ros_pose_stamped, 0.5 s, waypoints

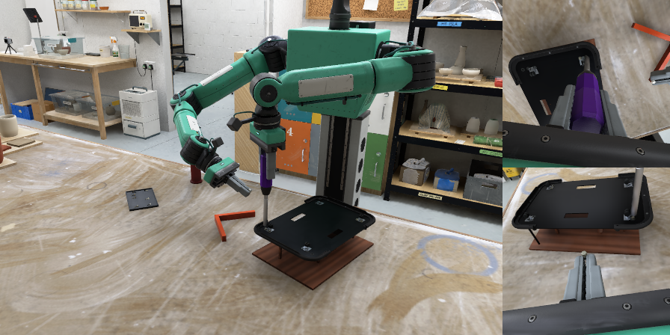R 610 -53 126, 0 89 -45, 100 0 0, 2. L 699 65 249, -3 3 -100, -60 -80 -1, 29. Base. Camera 1539 510 650, -80 -47 -38, -51 86 1
right_pose: {position: {x: 0.6099, y: -0.0534, z: 0.1265}, orientation: {x: -0.603, y: -0.603, z: -0.369, w: 0.370}}
right_gripper: {position: 0.0019}
left_pose: {position: {x: 0.6994, y: 0.0646, z: 0.2487}, orientation: {x: -0.948, y: 0.317, z: 0.019, w: 0.010}}
left_gripper: {position: 0.0286}
base: {forward: 0.0000, left: 0.0000, turn_left: 0.000}

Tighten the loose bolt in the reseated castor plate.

right_pose: {position: {x: 0.6103, y: -0.0538, z: 0.1267}, orientation: {x: -0.602, y: -0.608, z: -0.365, w: 0.367}}
right_gripper: {position: 0.0038}
left_pose: {position: {x: 0.7001, y: 0.0658, z: 0.2422}, orientation: {x: -0.945, y: 0.328, z: 0.019, w: 0.011}}
left_gripper: {position: 0.0000}
base: {forward: 0.0000, left: 0.0001, turn_left: 0.000}
